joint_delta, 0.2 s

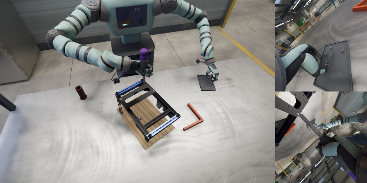R joints 80 53 -72 93 -35 32 8, 560 14 311, 70 69 -19, -72 67 -20, 0, tips 30 55 84, 16 28 62, 5 27 61. L joints -7 66 -12 104 34 -44 78, 418 476 18, 17 -8 -98, -90 -41 -12, 5, tips 15 -27 90, 15 -52 92, 5 -37 62. Torso joints 254. Base. Camera 993 -133 744, -63 10 -77, 20 98 -4

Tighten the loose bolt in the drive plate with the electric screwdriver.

R472552528494502573452500t497505497i502509482m500512484 L500500500499500500500501t500500500i500501500m500500500 B500500500
